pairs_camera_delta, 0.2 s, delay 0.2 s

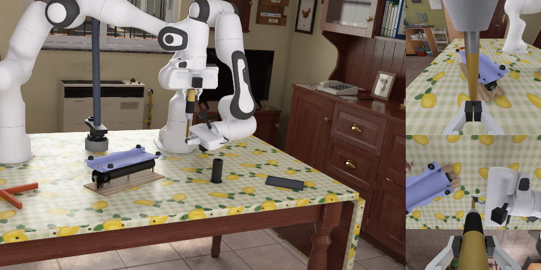R -45 -141 1884, -10 96 27, 89 -4 45, 31. L -52 24 1937, -89 23 -38, -44 -28 85, 2. Camera 699, 9 -96 -27

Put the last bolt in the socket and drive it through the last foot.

R: position x=+0 y=+2 z=+0 grip=-31 | L: position x=+0 y=+0 z=+0 grip=+1
